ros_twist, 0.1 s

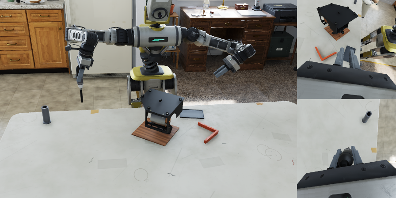R 440 -467 345, 6 -33 -94, -99 -16 0, 30. L 380 287 299, -3 -76 -64, -100 4 0, 17. Base. Camera 1886 -377 1037, -85 16 -49, 17 99 3

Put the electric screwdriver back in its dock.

right_twist: {linear: {x: -0.115, y: -0.212, z: -0.050}, angular: {x: 0.01, y: -0.02, z: -0.49}}
right_gripper: {position: 0.000}
left_twist: {linear: {x: 0.000, y: 0.000, z: 0.000}, angular: {x: 0.00, y: 0.00, z: 0.00}}
left_gripper: {position: 0.017}
cmd_vel: {linear: {x: 0.000, y: 0.000}, angular: {z: 0.00}}
